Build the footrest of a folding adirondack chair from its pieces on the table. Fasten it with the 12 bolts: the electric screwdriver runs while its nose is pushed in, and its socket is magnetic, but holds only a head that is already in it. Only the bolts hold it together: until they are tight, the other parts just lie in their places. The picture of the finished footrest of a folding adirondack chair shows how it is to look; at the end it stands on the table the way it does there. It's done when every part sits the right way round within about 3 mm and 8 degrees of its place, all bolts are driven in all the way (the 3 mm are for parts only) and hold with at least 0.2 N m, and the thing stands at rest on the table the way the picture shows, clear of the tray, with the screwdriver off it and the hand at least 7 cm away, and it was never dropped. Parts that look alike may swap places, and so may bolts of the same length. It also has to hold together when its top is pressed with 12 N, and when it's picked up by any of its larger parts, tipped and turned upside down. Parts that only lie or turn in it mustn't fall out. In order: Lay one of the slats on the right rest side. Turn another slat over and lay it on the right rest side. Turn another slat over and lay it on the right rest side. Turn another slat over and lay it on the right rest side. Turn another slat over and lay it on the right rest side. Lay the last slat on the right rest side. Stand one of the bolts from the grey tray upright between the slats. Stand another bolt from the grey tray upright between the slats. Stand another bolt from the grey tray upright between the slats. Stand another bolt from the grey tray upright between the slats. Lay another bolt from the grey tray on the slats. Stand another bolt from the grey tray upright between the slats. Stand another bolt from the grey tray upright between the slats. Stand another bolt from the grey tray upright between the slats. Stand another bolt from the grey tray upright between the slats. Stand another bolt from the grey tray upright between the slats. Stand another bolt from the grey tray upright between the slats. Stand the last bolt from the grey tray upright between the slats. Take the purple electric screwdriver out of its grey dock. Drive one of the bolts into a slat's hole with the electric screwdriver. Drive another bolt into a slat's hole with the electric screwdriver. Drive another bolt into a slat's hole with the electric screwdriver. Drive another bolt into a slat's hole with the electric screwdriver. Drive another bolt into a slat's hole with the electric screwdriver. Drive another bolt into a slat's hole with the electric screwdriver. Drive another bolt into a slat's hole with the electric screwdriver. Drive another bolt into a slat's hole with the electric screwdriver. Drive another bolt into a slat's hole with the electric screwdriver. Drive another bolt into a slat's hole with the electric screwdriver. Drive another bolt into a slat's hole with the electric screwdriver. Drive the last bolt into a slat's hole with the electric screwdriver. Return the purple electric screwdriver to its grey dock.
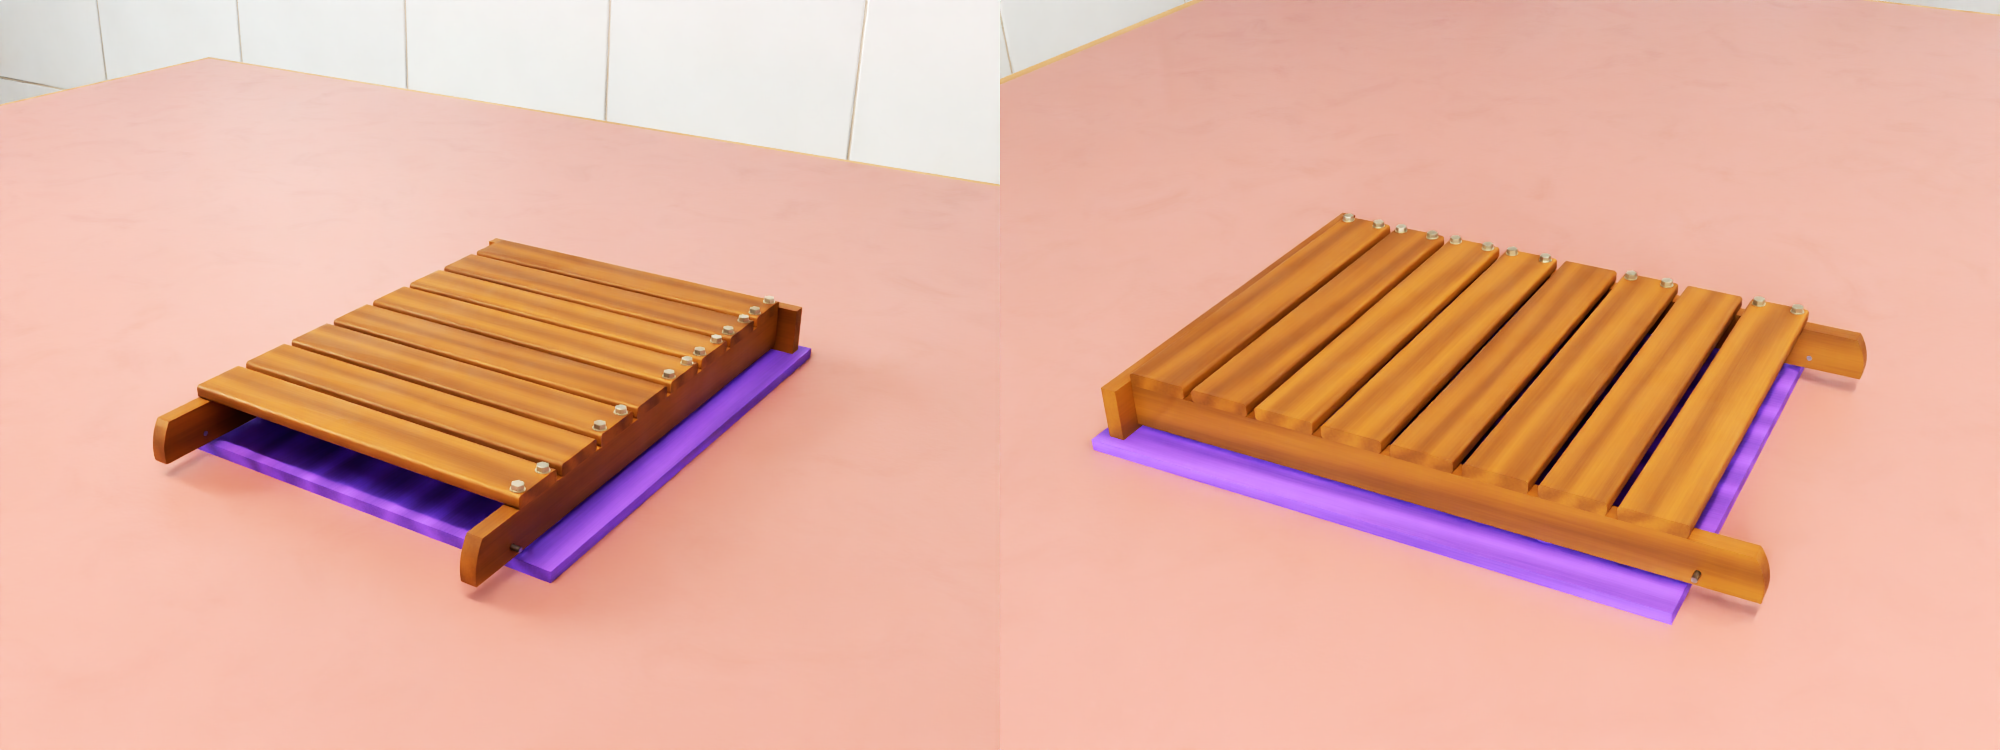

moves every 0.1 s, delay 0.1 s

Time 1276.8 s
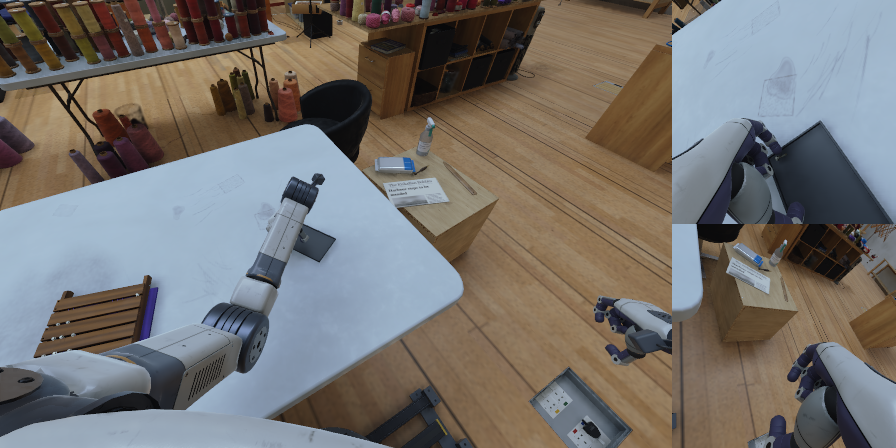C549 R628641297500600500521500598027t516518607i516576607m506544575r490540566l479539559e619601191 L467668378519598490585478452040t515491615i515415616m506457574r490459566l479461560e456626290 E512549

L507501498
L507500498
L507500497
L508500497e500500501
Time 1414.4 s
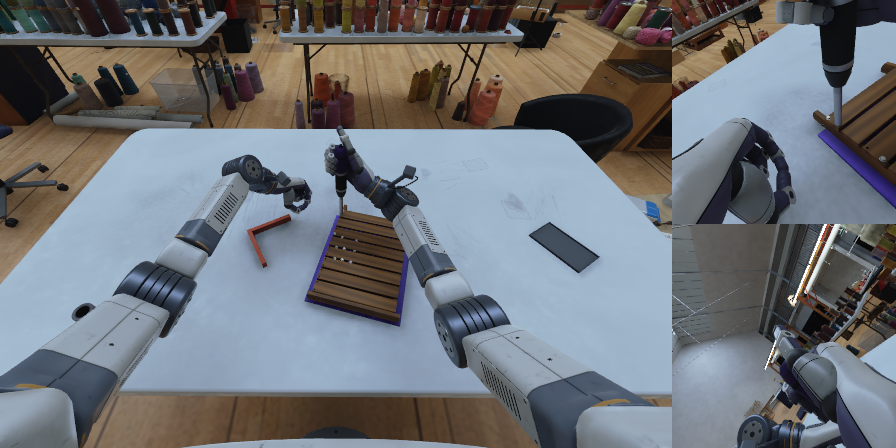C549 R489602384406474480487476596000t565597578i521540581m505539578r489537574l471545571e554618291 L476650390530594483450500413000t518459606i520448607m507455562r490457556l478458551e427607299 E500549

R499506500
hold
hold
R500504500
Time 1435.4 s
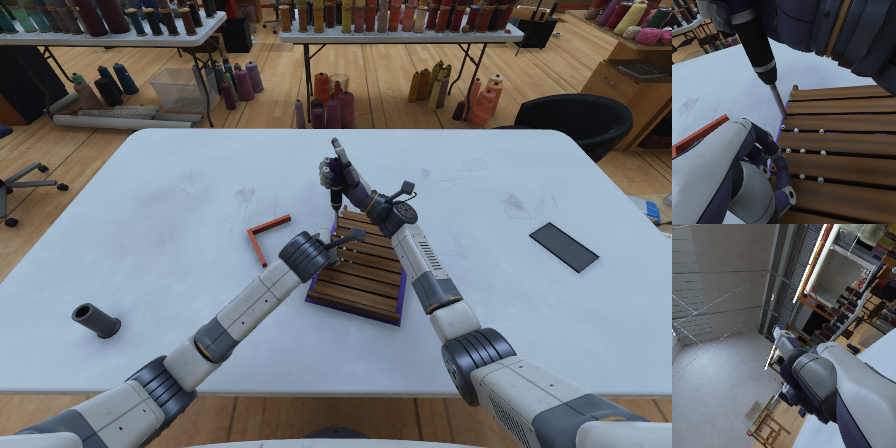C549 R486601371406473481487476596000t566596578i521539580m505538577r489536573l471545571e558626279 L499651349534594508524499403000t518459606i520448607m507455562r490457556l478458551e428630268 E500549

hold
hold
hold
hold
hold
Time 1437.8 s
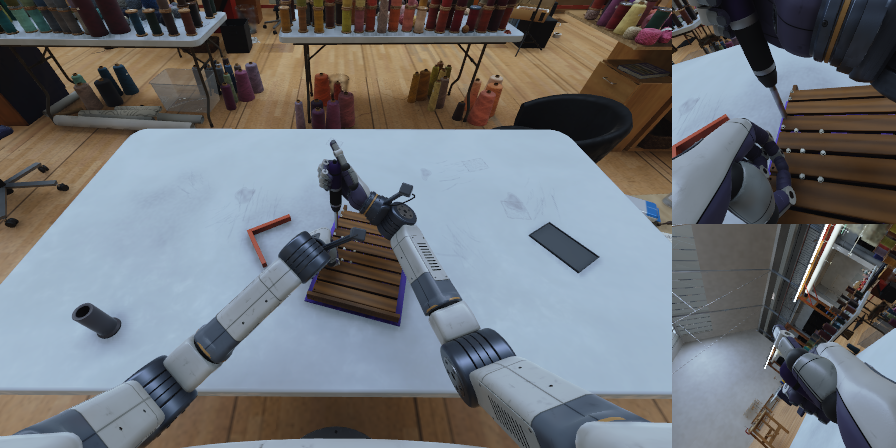C549 R485603371405474480487475596000t566596578i521538579m505538577r489536573l471545571e557626280 L499650349534594508524499403000t518459606i520448607m507455562r490457556l478458551e428631268 E500549

hold
hold
R500505500
hold
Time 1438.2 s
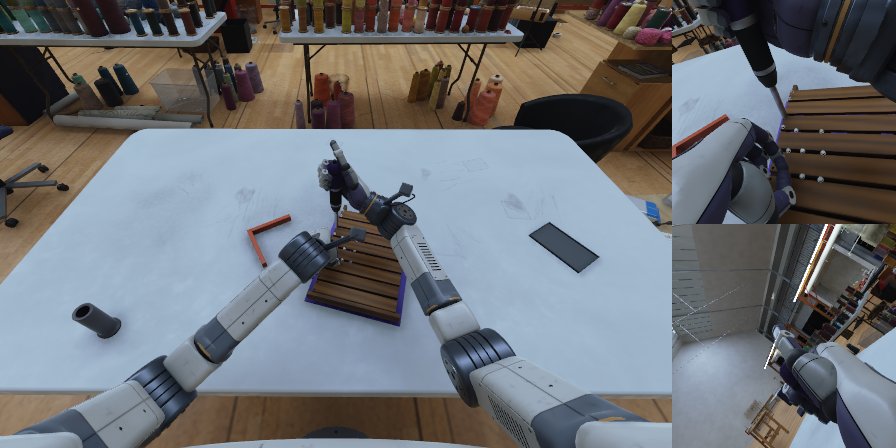C549 R485603371405474480487475596000t566596578i521538579m505538577r489536573l471545571e557626280 L499650349534594508524499403000t518459606i520448607m507455562r490457556l478458551e428631268 E500549

hold
hold
hold
R500505501
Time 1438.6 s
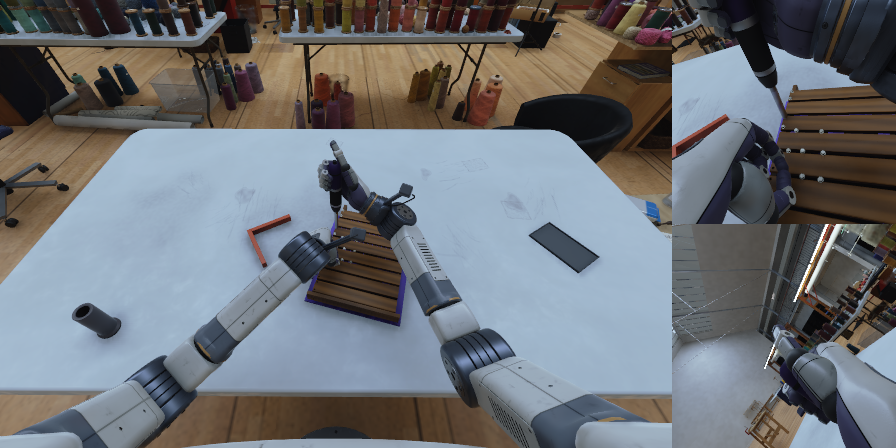C549 R485603371405474480487475596000t566596578i521538579m505538577r489536573l471545571e557626280 L499650349534594508524499403000t518459606i520448607m507455562r490457556l478458551e428631268 E500549

hold
hold
hold
hold
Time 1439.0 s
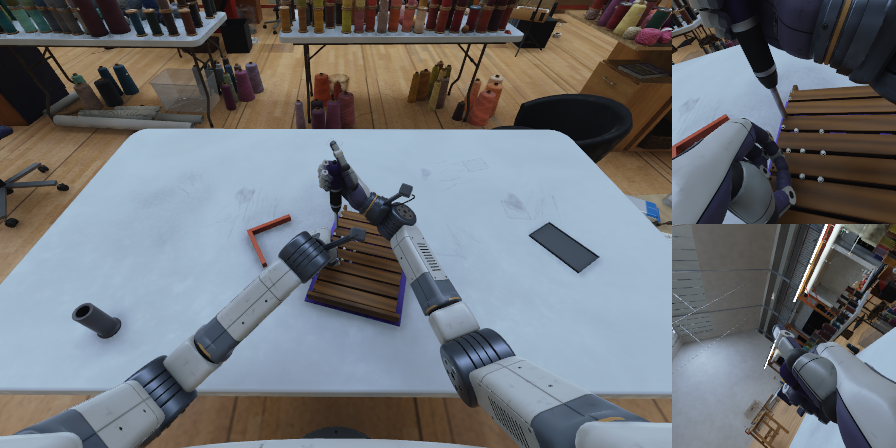C549 R485603371405474481487476596000t566596578i521538579m505538577r489536573l471545571e557626280 L499650349534594508524499403000t518459606i520448607m507455562r490457556l478458551e428631268 E500549

R500505500
hold
hold
R500505501
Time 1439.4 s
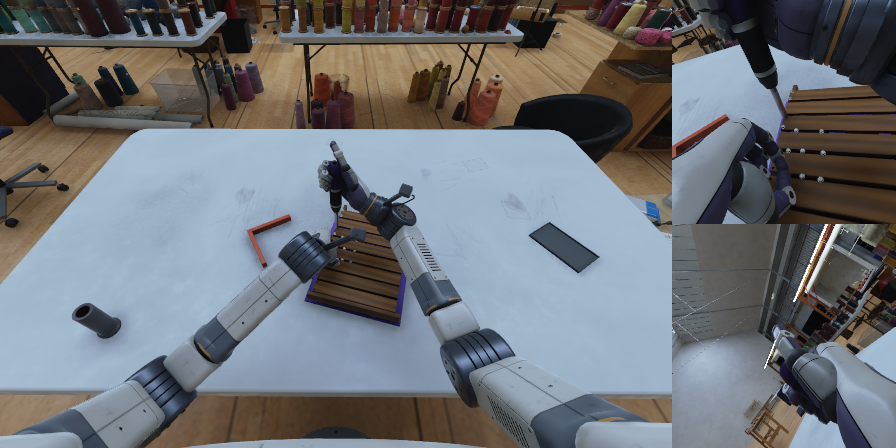C549 R485603371405474481487475596000t566596578i521538579m505538577r489536573l471545571e557626280 L499650349534594508524499403000t518459606i520448607m507455562r490457556l478458551e428631268 E500549

hold
hold
R500505500
hold
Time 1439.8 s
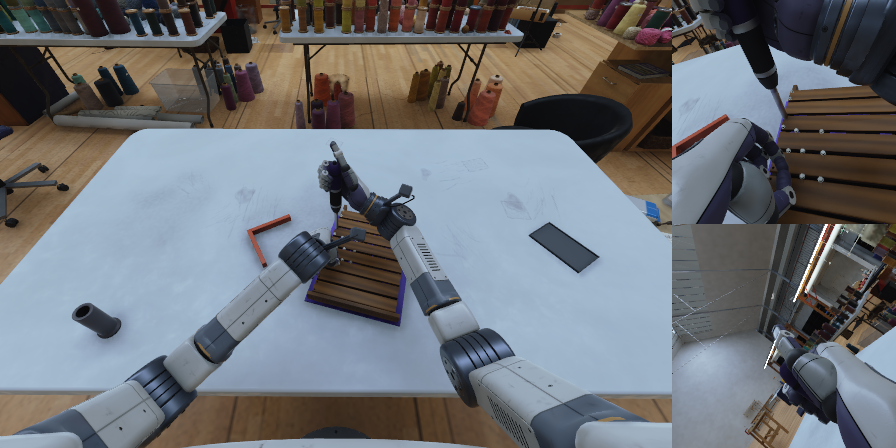C549 R485604371405474481487476596000t566596578i521538579m505538577r489536573l471545571e557626280 L499650349534594508524499403000t518459606i520448607m507455562r490457556l478458551e428631268 E500549

hold
hold
hold
hold
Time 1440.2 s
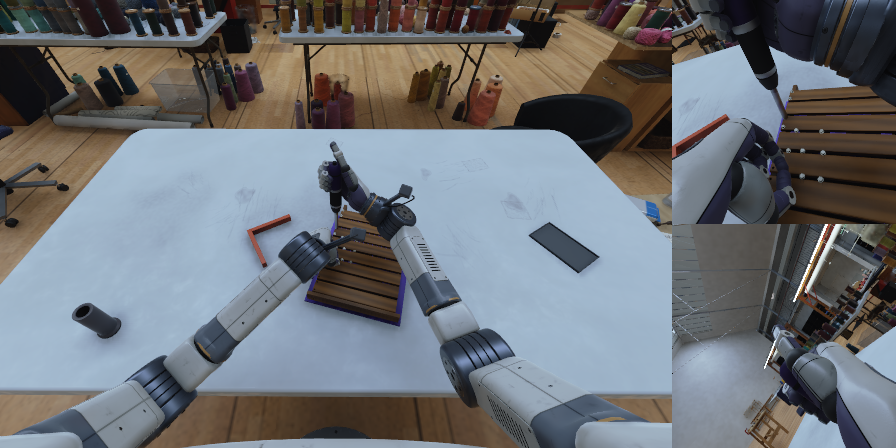C549 R485604371405474481487476596000t566596578i521538579m505538577r489536573l471545571e557626280 L499650349534594508524499403000t518459606i520448607m507455562r490457556l478458551e428631268 E500549

hold
Rm500501493
Rr500502493
hold
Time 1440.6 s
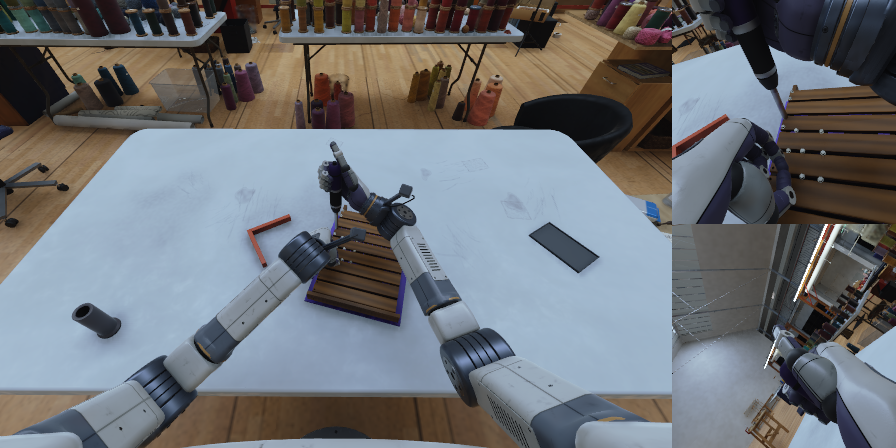C549 R485604371405475480487476596000t566596578i521538579m505537576r489535573l471545571e557626280 L499650349534594508524499403000t518459606i520448607m507455562r490457556l478458551e428631269 E500549

hold
hold
hold
hold
hold
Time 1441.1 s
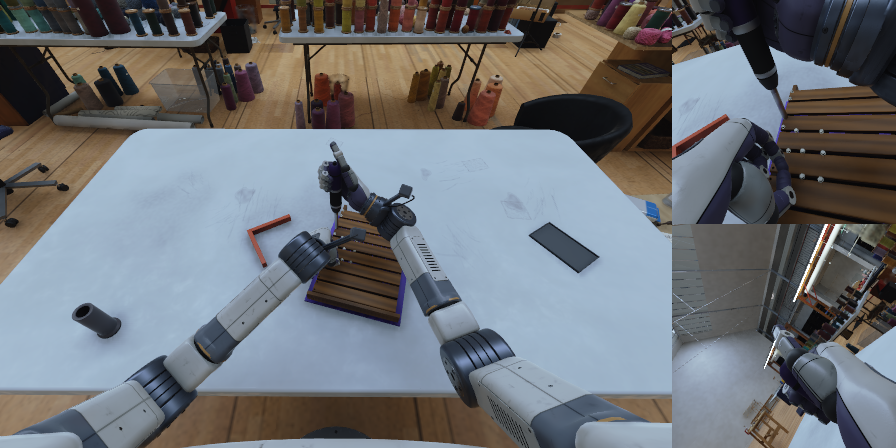C549 R485604371405475481487476596000t566596578i521538579m505537576r489535573l471545571e557626280 L499650349534594508524499403000t518459606i520448607m507455562r490457556l478458551e428631268 E500549

hold
hold
hold
hold
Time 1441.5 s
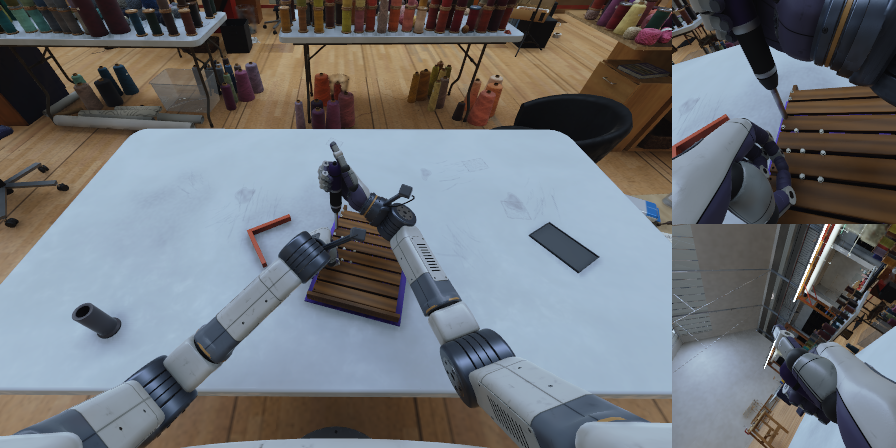C549 R485604371405475481487476596000t566596578i521538579m505537576r489535573l471545571e557626280 L499650349534594508524499403000t518459606i520448607m507455562r490457556l478458551e428631268 E500549

hold
hold
hold
hold
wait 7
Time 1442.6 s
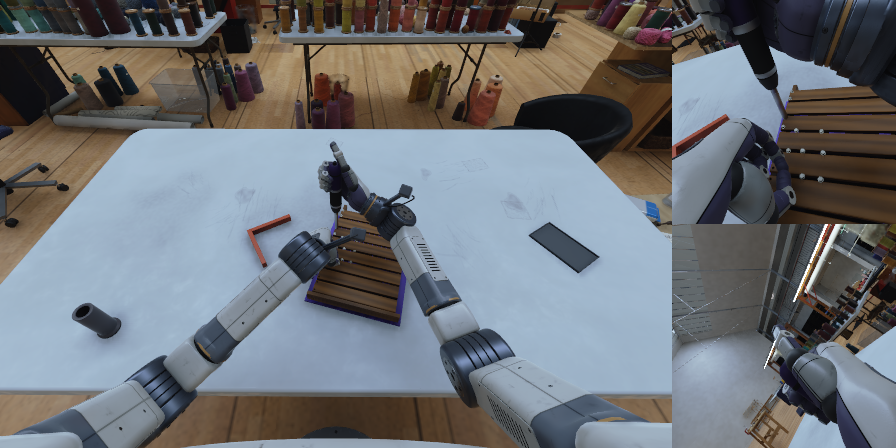C549 R485604371405475481487476596000t566596578i521538579m505537576r489535573l471545571e557626280 L499650349534594508524499403000t518459606i520448607m507455562r490457556l478458551e428631268 E500549

hold
hold
hold
hold
hold
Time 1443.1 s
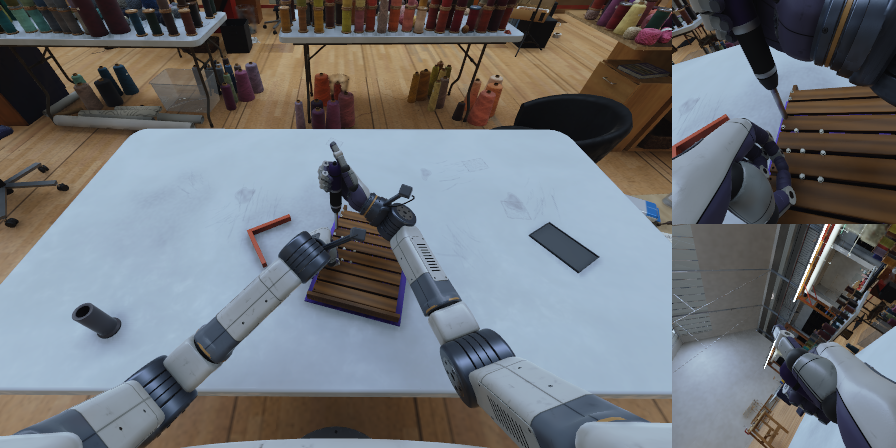C549 R485604371405475481487476596000t566596578i521538579m505537576r489535573l471545571e557626280 L499650349534594508524499403000t518459606i520448607m507455562r490457556l478458551e428631268 E500549

hold
hold
hold
hold
hold
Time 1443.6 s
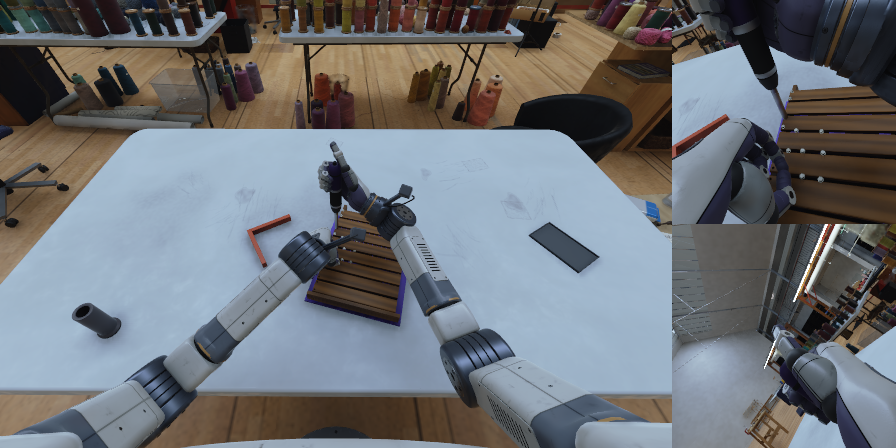C549 R485604371405475481487476596000t566596578i521538579m505537576r489535573l471545571e557626280 L499650349534594508524499403000t518459606i520448607m507455562r490457556l478458551e428631268 E500549

hold
hold
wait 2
R503503502498500503500 L499500502500502500500
R511499507496500506500 L496500503500505500500
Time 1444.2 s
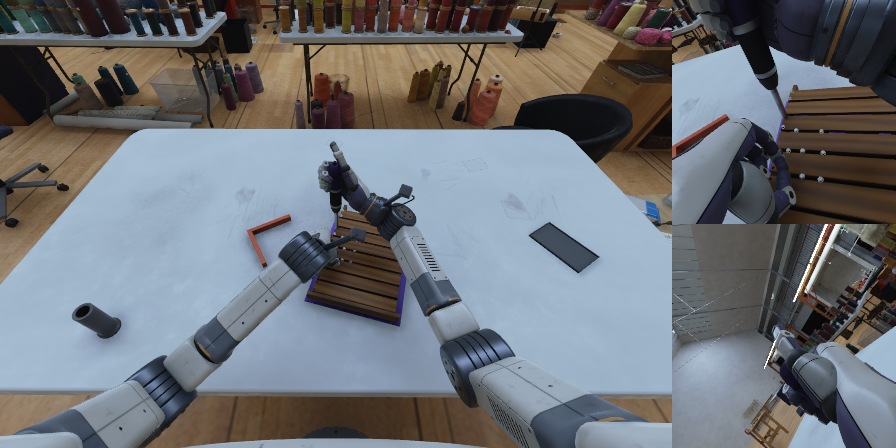C549 R485604371405475481487476596000t566596578i521538579m505537576r489535573l471545571e557626280 L499650349534594508524499403000t518459606i520448607m507455562r490457556l478458551e428631268 E500549

R519497512494500510500 L493500507500510500500
R526497516492500515500 L489500510500516500500
R530499518490500517500 L486500513500521500500
R532501518490500518500 L484500514500523500500
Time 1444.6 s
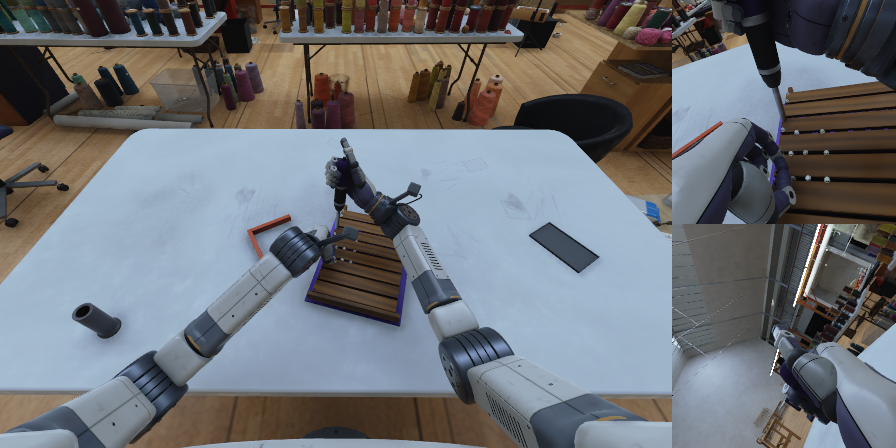C549 R492602375409462483489481598000t566596578i521538579m505537576r489535573l471545571e556626280 L496650351534594504512500401000t518459606i520448607m507455562r490457556l478458551e423628270 E500549

R530503517491500516500 L485501514500524500500
R525504514492500514500 L485501514500524499500
R517502510495500510500 L485501514499525499500
R508499504 L485500514500525500500
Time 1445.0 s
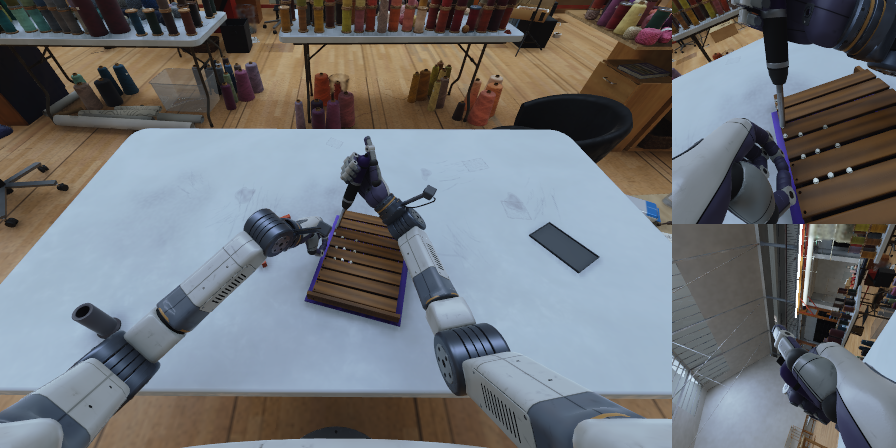C549 R504601382421440489492492599000t566596578i521538579m505537576r489535572l471545571e553624283 L490651356533594491476500403000t518459606i520448607m507455562r490457556l478458551e410619278 E500549

R498494499500500499500 L484499514500524500500
R490488494503500494500 L485500513500524500500
R486486489506500491500 L485500512500524500500
R490491483506500490500e513506490 L486500513500525499500
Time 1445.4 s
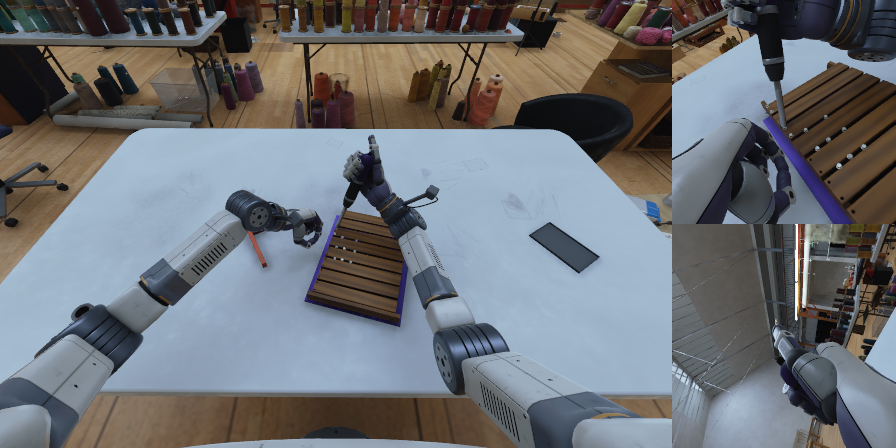C549 R503599381419442488492491599000t566596578i521538579m505537576r489535572l471545571e554625281 L484651361528594481445499416000t518459606i520448607m507455562r490457556l478458551e407611285 E500549

R495497477506500489500 L486500513500524499500
R499498471507500487500 L488499512500523500500
R499498468508500487500 L490499510500519500500
R498497468508500487500 L492499508500516500500
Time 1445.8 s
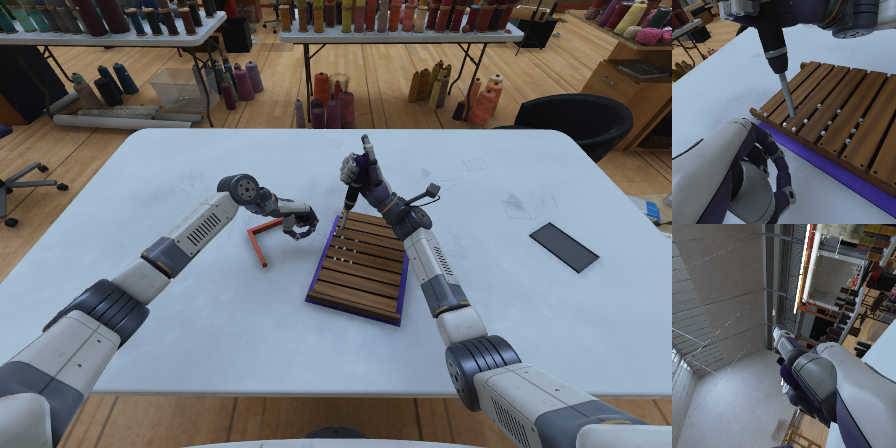C550 R501598371411457484490484598000t566596578i521538579m505537576r489535572l471545571e562629274 L478650366522594473422500437000t518459606i520448607m507455562r490457556l478458551e411606293 E500549

R497498474507500489500 L493500506500512500500
R498498482505500491500e519502491 L495499504500508500500
R499499488503500494500 L496500502500504500500
R500499493502500496500 L498500501500503500500
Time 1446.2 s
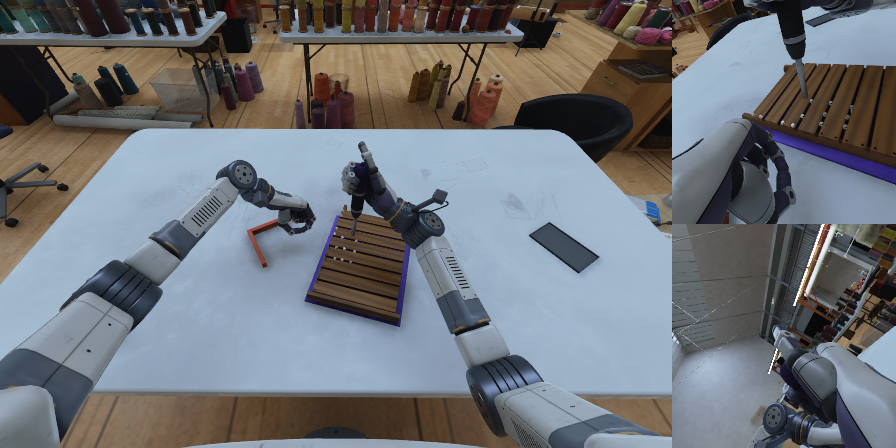C549 R500598363407470482488478597000t566596578i521538579m505537576r489535572l471545571e568630270 L476650368518594470414500449000t518459606i520448607m507455562r490457556l478458551e414604297 E500549

R500499496
hold
hold
hold
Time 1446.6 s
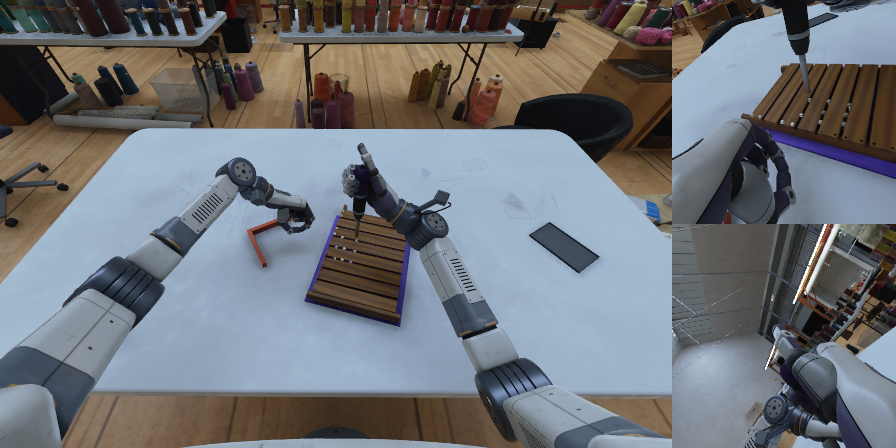C549 R500598361406473481487477596000t566596578i521538579m505537576r489535572l471545571e570630269 L475650368517594469413500451000t518459606i520448607m507455562r490457556l478458551e415603298 E500549

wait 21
R500502499
R500506499
R500510499
R500509500
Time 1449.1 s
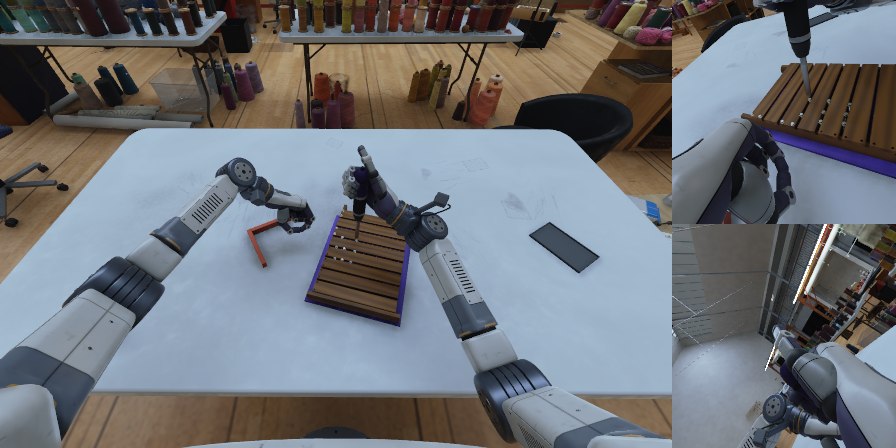C549 R500599360406473481487477596000t566596578i521538579m505537576r489535572l471545571e570631268 L475650368517594469413500451000t518459606i520448607m507455562r490457556l478458551e415603298 E500549

R500508500
R500505499
R500504499
R499504499
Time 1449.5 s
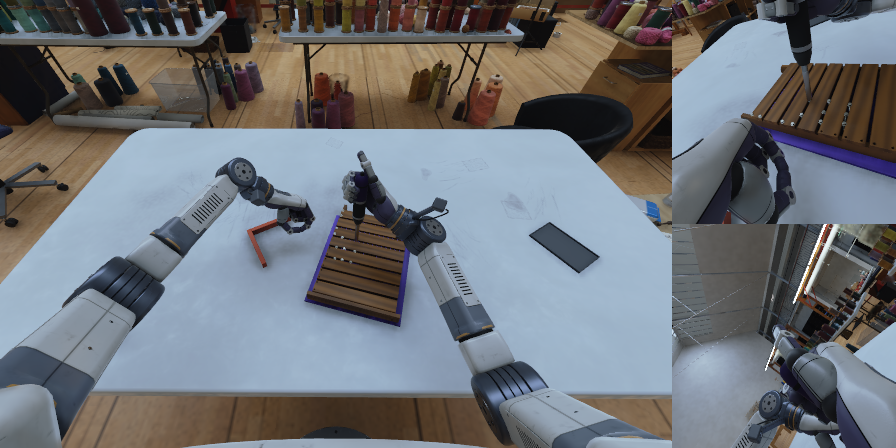C549 R500602360406473481487477596000t566596578i521538579m505537576r489535572l471545571e568631268 L475650368517594469413500451000t518459606i520448607m507455562r490457556l478458551e415603298 E500549

R499504500
R500505500
hold
R501505501
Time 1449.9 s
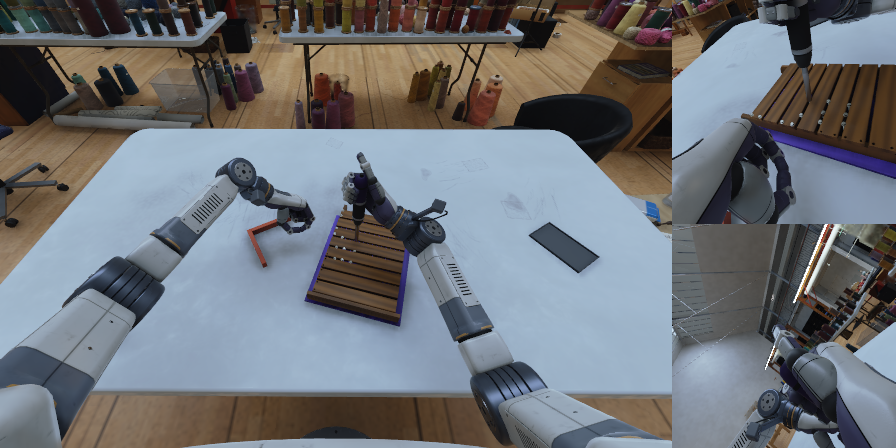C549 R500603360406473481487476596000t566596578i521538579m505537576r489535572l471545571e568631268 L475650368517594469413500451000t518459606i520448607m507455562r490457556l478458551e415603298 E500549

R500503501
R500500501
R500496500
R501493501
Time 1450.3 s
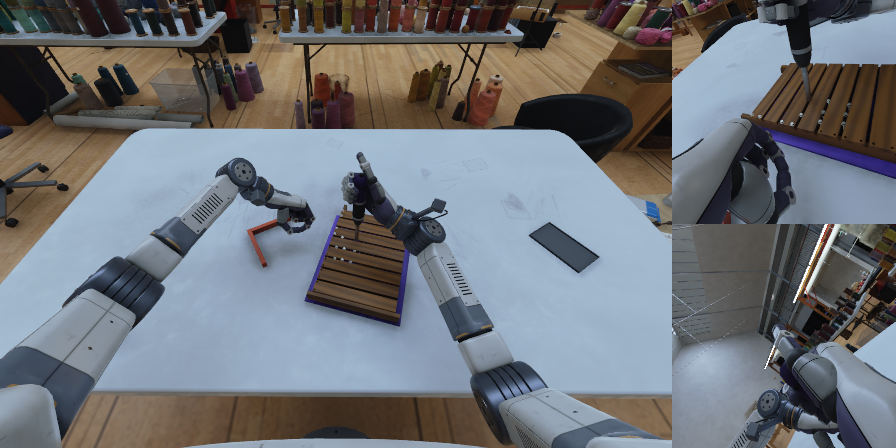C549 R499603360405474481487476596000t566596578i521538579m505537576r489535572l471545571e568631268 L475650368517594469413500451000t518459606i520448607m507455562r490457556l478458551e415603298 E500549

R500489500
R497484499
R491485497
R484490495
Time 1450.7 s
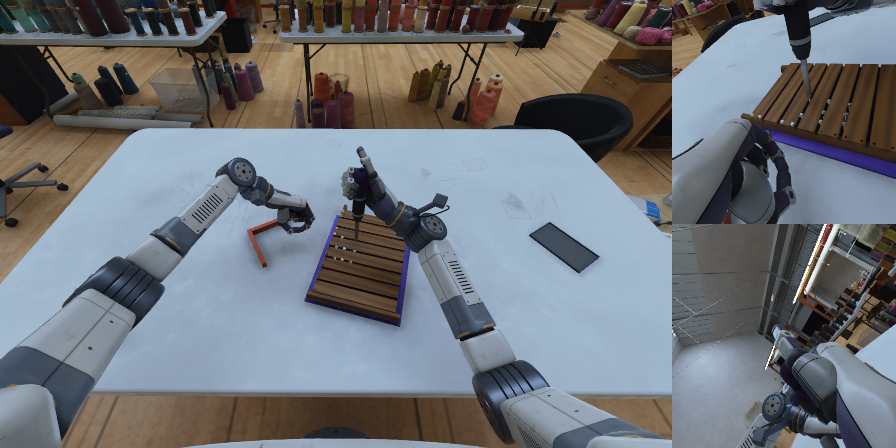C549 R499599360406473481487477596000t566596578i521538579m505537576r489535572l471545571e569631268 L475650368517594469413500451000t518459606i520448607m507455562r490457556l478458551e415603298 E500549

R478497493e494501499
R475500492
R474500491
R475500492
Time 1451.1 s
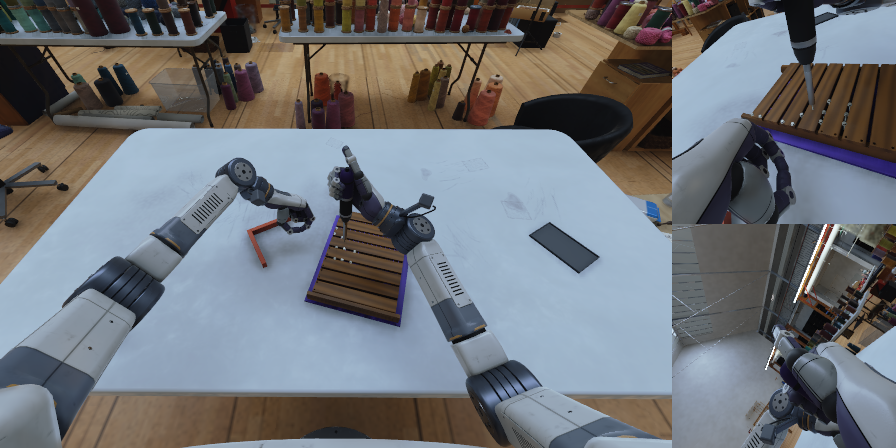C549 R490598358406473481487477596000t566596578i521538579m505537576r489535572l471545571e567631268 L475650368517594469413500451000t518459606i520448607m507455562r490457556l478458551e415603298 E500549

R479500492
R485500495
R490500496
R493500497i500499495
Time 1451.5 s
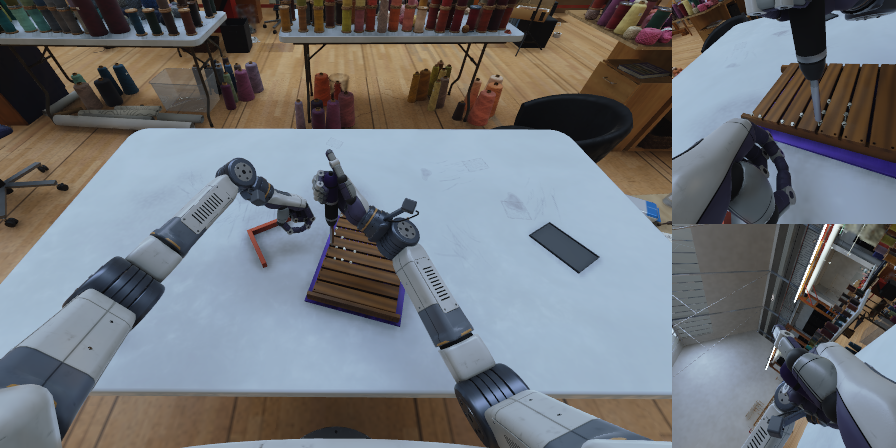C549 R483598355406473481487477596000t566596578i521538579m505537576r489535572l471545571e562632267 L475650368517594469413500451000t518459606i520448607m507455562r490457556l478458551e415603298 E500549

R496500498
hold
hold
hold
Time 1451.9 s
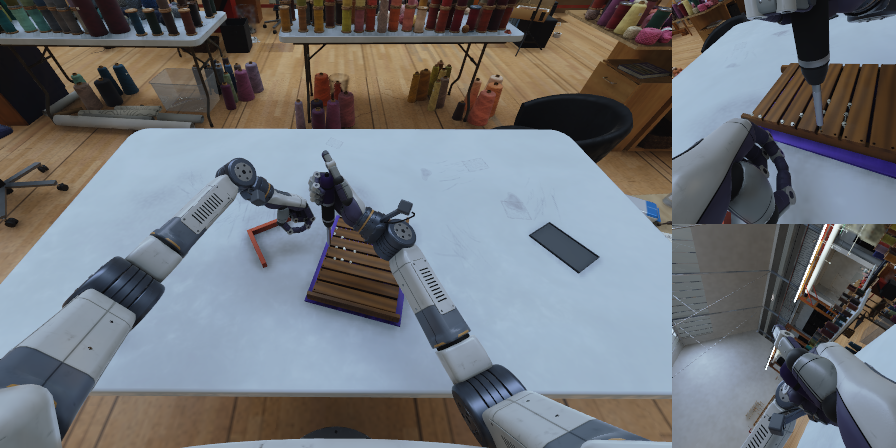C549 R482598355406473481487477596000t566596578i521538579m505537576r489535572l471545571e561633266 L475650368517594469413500451000t518459606i520448607m507455562r490457556l478458551e415603298 E500549

hold
hold
hold
hold
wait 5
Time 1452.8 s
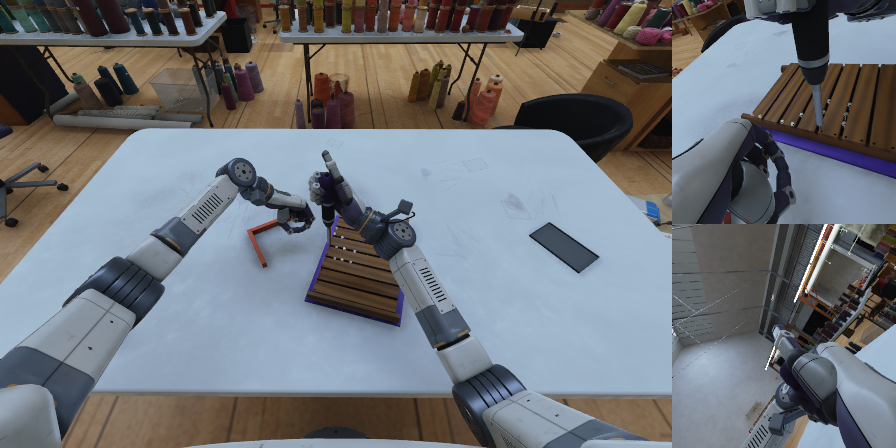C549 R482598355406473481487477596000t566596578i521538579m505537576r489535572l471545571e561633266 L475650368517594469413500451000t518459606i520448607m507455562r490457556l478458551e415603298 E500549

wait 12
R500500499
R500502499
R500503499
R500504499
